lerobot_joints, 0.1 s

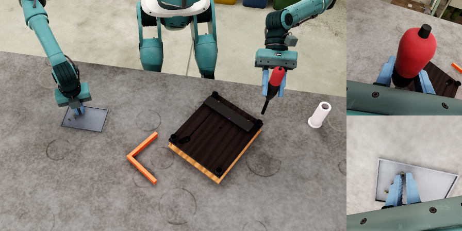R joints 104 66 -120 93 -85 73 -165, 454 -404 777, -1 0 -100, -17 98 0, 9. L joints 89 54 -76 109 -130 59 50, 608 205 1012, 84 -18 -51, -21 -98 0, 34. Torso joints 274. Base. Camera 1181 -144 1830, -54 6 -84, 10 100 0
{"right_j1.pos": 104.2, "right_j2.pos": 66.4, "right_j3.pos": -120.4, "right_j4.pos": 93.3, "right_j5.pos": -84.8, "right_j6.pos": 72.9, "right_j7.pos": -165.3, "right_grip.pos": 8, "left_j1.pos": 88.7, "left_j2.pos": 54.1, "left_j3.pos": -75.6, "left_j4.pos": 108.6, "left_j5.pos": -129.5, "left_j6.pos": 59.0, "left_j7.pos": 49.7, "left_grip.pos": 31, "t1.pos": 274.3, "forward.pos": 0.0, "left.pos": 0.0, "turn_left.pos": 0.0}

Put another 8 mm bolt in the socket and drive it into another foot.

{"right_j1.pos": 103.8, "right_j2.pos": 66.3, "right_j3.pos": -120.4, "right_j4.pos": 93.2, "right_j5.pos": -84.9, "right_j6.pos": 72.5, "right_j7.pos": -165.4, "right_grip.pos": 9, "left_j1.pos": 88.8, "left_j2.pos": 54.1, "left_j3.pos": -75.5, "left_j4.pos": 108.7, "left_j5.pos": -129.5, "left_j6.pos": 59.1, "left_j7.pos": 49.7, "left_grip.pos": 9, "t1.pos": 274.4, "forward.pos": -0.1, "left.pos": 0.0, "turn_left.pos": 0.0}
